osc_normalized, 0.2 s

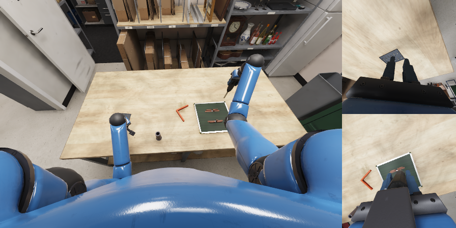R 662 -459 344, 33 -6 -94, -17 -99 0, 37. L 444 300 183, 26 22 -94, -64 77 1, 24. Base. Camera 99 -4 905, 52 -3 -86, -6 -100 0

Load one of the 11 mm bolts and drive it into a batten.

[0.005, -0.002, -0.043, 0.000, 0.000, 0.000, 0.42, -0.002, -0.002, -0.043, 0.000, 0.000, 0.000, 0.49, 0.000, 0.000, 0.000]
